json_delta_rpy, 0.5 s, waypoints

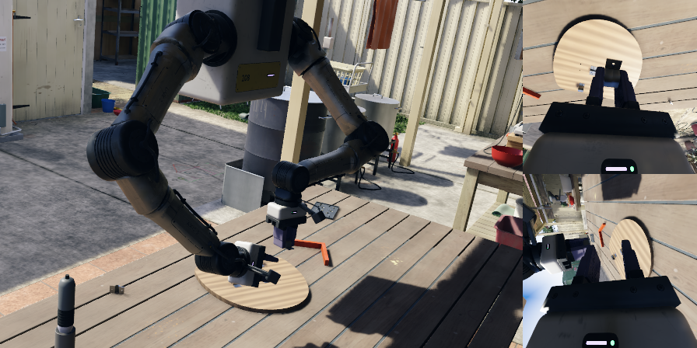R 302 -199 171, 26 89 -38, 19 -43 -88, 36. L 261 -52 183, 7 -3 -100, -35 -94 0, 20. Base. Camera 884 -1315 801, -47 83 -30, 84 53 13

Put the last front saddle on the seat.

{"right": {"position": {"x": -161.9, "y": -41.7, "z": -52.7}, "rotation": {"roll": -34.0, "pitch": -0.3, "yaw": 10.8}}, "left": {"position": {"x": -144.4, "y": 40.0, "z": -74.9}, "rotation": {"roll": 1.2, "pitch": 2.7, "yaw": -5.3}, "grip": 0.00}, "base": {"forward": -0.1, "left": 0.0, "turn_left": 0.0}}
